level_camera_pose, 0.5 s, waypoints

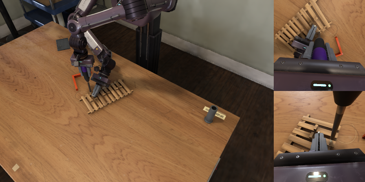R -248 932 797, -40 57 -71, -87 0 49, 2. L -275 778 816, 0 100 0, -99 0 12, 31. Base. Camera 964, 1 75 66, 100 -1 0
R438733449460557429413500549002 L431694454500600500401500512031 B500500500

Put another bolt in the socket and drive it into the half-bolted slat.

R438727456470557424407502537000 L431694454500600500401500512000
